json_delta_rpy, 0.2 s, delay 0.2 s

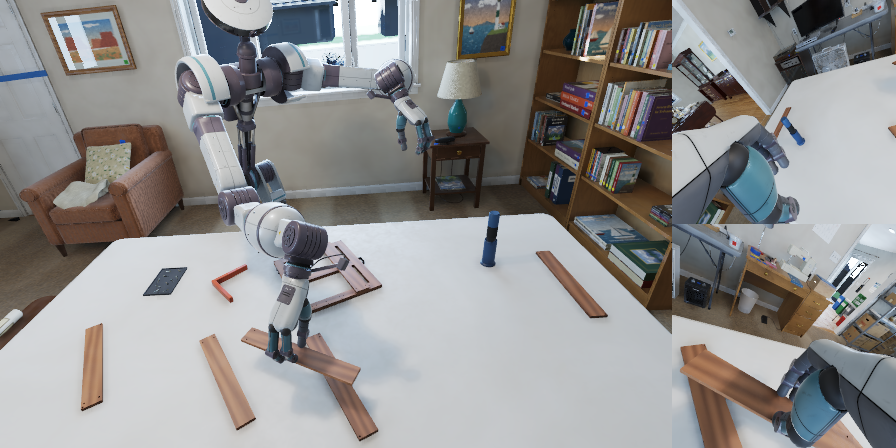R 877 -483 99, 0 0 -100, 28 -96 0, 24, tips 21 39 152, 30 81 153, 6 86 154. L 660 245 335, 0 0 -100, -100 1 0, 45, tips 21 -25 153, 30 -91 155, 6 -91 154. Base. Camera 1423 -792 760, -66 57 -49, 68 72 -9

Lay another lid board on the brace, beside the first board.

{"right": {"position": {"x": -13.2, "y": 17.4, "z": 2.6}, "rotation": {"roll": 0.1, "pitch": 0.0, "yaw": 7.4}, "grip": 0.08}}
